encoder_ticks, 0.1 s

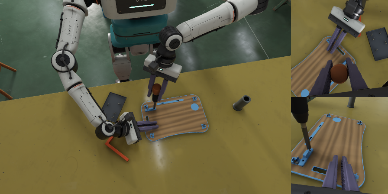R joints 74 20 -100 47 -31 63 -98, 556 -6 27, -13 80 -58, 99 17 0, 9. L joints 112 22 -105 104 -87 65 -132, 478 2 188, 29 -20 -94, -57 -82 0, 35. Torso joints 309. Base. Camera 806 -93 871, -43 7 -90, 16 99 0
2893,2275,905,2583,1700,2762,931,9,3325,2298,854,3236,1064,2786,545,35,309,0,0,2048

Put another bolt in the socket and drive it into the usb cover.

2891,2274,904,2583,1698,2760,932,10,3323,2299,852,3236,1061,2785,545,25,309,0,0,2048
